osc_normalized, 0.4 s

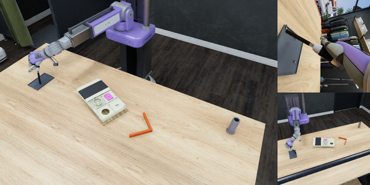R 731 -254 107, -16 -62 -77, 86 -47 20, 0, tips 65 95 79, 21 44 86, 5 36 82, -11 35 78, -27 40 74. Base. Camera 1409 915 1021, -62 -34 -71, -49 87 1

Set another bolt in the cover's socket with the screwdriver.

[0.139, 0.028, 0.107, -0.246, 0.091, 0.344, 1.00, 0.000, 0.000, 0.000, 0.000, 0.000, 0.000, 0.000, 0.000, 0.000, 0.000, 0.000, 0.000, 0.000, 0.000, 0.000, 0.000, 0.000, 0.000]
